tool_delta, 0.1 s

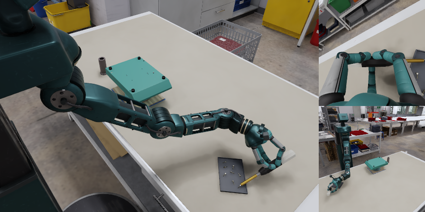R 418 740 509, 50 55 -67, -72 69 4, 19, tips 0 -11 145, 10 5 145, -27 16 152. Base. Camera 813, 0 67 74, 100 -1 0

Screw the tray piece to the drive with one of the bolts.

R503502500500500500485t500512493i479488484m541476471 B500500500
